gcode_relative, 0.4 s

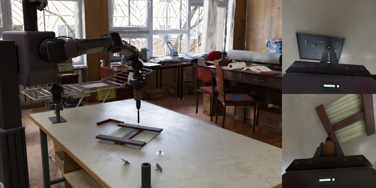R 637 -192 216, 1 -1 -100, -100 0 -1, 35. L 373 356 15, 0 0 -100, -26 -97 0, 7. Base. Camera -688 -1566 651, 68 70 -21, 71 -70 0

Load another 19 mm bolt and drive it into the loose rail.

T1 G91 G1 X-3.0 Y0.8 Z0.1 A0.0 B0.0 C0.0 S0.0
T2 G91 G1 X0.0 Y0.0 Z0.0 A0.0 B0.0 C0.0 S8.6
